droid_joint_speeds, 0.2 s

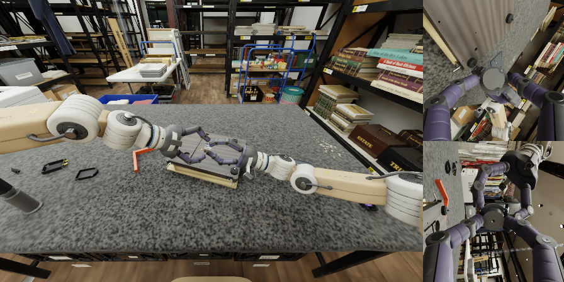R joints 71 35 -100 88 26 30 75, 470 -3 940, 18 97 17, -3 -17 99, 24, tips 0 -21 146, 0 20 146. L joints 101 38 -93 113 -34 -7 -54, 469 24 948, 38 -74 -56, 60 -26 75, 41, tips 0 29 146, 0 -29 147. Torso joints 379. Base. Head 0 39. Camera 121 0 1259, 78 0 -63, 0 -100 0

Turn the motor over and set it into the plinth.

[0.00, 0.00, 0.00, 0.00, 0.00, 0.00, 0.00, 0.93, 0.000, 0.000, 0.000, 0.000, 0.000, 0.000, -0.01, 0.00, 0.00, -0.01, 0.00, 0.00, -0.01, 0.73, 0.000, -0.019, 0.000, 0.000, 0.024, 0.000, 0.000, 0.000, 0.000, 0.00, 0.00, 0.00]
